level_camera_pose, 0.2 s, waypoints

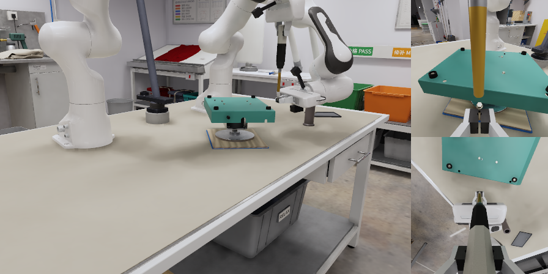R 259 -25 1195, 7 100 2, -28 0 96, 28. L 270 206 1199, -95 14 -28, -28 0 96, 2. Camera 345, 0 28 96, 100 -2 0
R565494549507600502472500596028 L567551550405514472472500596002

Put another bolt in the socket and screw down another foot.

R565493549507600502472500596000 L568549549405514472472500596004
